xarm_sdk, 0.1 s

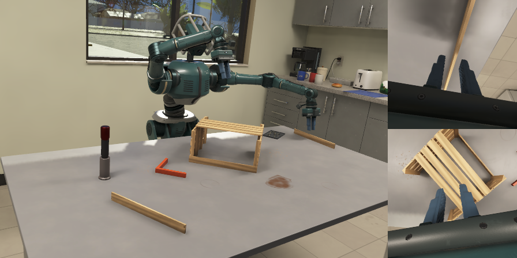R 534 -116 389, 36 9 -93, 25 -97 0, 25. L 527 586 72, 21 -1 -98, 5 100 0, 25. Base. Camera 1808 -1137 589, -80 54 -28, 54 84 8
right.set_servo_cartesian([533.8, -115.9, 389.2, 179.9, -22.0, 14.5])
right.set_gripper_position(197)
left.set_servo_cartesian([526.7, 585.7, 71.9, 180.0, 12.2, 177.1])
left.set_gripper_position(197)
base.move(0.0, 0.0, 0.0)

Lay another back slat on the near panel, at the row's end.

left.set_servo_cartesian([526.5, 591.7, 57.0, 179.9, 12.2, 177.1])
base.move(-0.1, 0.2, 0.0)
